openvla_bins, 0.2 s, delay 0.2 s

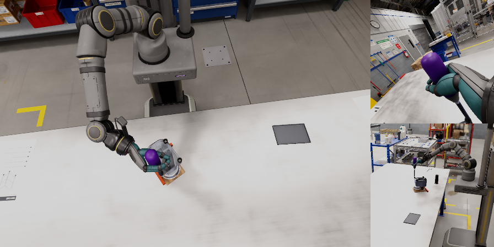R -55 104 610, 96 -4 27, 15 90 -41, 0, tips 13 38 103, 18 51 103, 4 43 103. Base. Camera 870, -4 -46 -89

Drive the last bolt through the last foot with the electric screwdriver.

128 128 128 128 128 128 0 128 128 128 128 128 128 128 128 128 128 128 128
